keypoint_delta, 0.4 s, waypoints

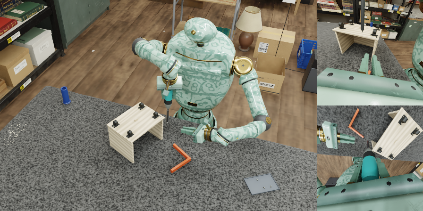R 61 948 1137, 0 97 23, -100 0 -2, 37. L 149 1154 1121, -84 28 47, 51 10 85, 11. Base. Camera 2087, 1 66 75, 100 -2 0

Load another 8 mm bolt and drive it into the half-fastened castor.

R416498481440500503516500489 L566500458529571479520542503 B500500500
